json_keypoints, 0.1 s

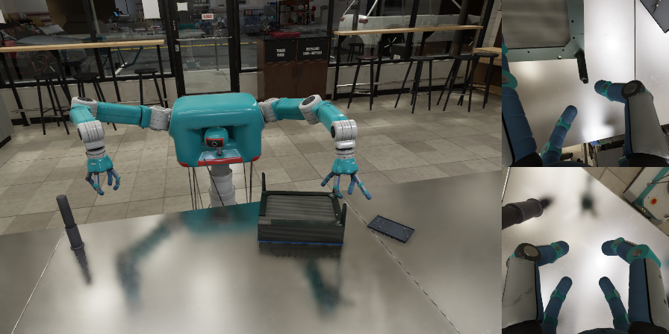R 474 -430 214, 0 0 -100, 17 99 0, 54, tips 0 -34 123, 33 0 123, 0 33 123, -33 0 123. L 674 396 213, 21 4 -98, -49 87 -7, 34, tips 0 23 123, 96 0 108, 0 -24 123, -90 0 114. Base. Camera 1565 -39 793, -89 12 -45, 14 99 -3
{"right": {"points": [473.9, -430.5, 333.7, 468.2, -466.7, 213.6, 480.5, -394.0, 213.7], "thumb": [0.0, -33.8, 123.1], "index": [33.4, 0.0, 123.2], "middle": [0.0, 33.4, 123.2], "ring": [-33.2, 0.0, 123.1]}, "left": {"points": [648.5, 391.7, 329.8, 660.7, 419.7, 210.7, 687.0, 373.2, 214.5], "thumb": [0.0, 23.5, 123.0], "index": [96.1, 0.0, 108.3], "middle": [0.0, -23.5, 123.2], "ring": [-90.1, 0.0, 113.8]}, "base": [0.0, 0.0, 0.000]}

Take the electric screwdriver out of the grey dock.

{"right": {"points": [489.4, -471.8, 356.8, 477.5, -508.8, 236.7, 501.7, -434.5, 236.8], "thumb": [0.0, -36.4, 123.1], "index": [35.3, 0.0, 123.2], "middle": [0.0, 36.1, 123.2], "ring": [-36.3, 0.0, 123.1]}, "left": {"points": [648.6, 391.8, 329.0, 660.7, 419.9, 209.9, 687.0, 373.4, 213.6], "thumb": [0.0, 23.4, 123.0], "index": [96.2, 0.0, 108.2], "middle": [0.0, -23.1, 123.0], "ring": [-93.7, 0.0, 110.5]}}
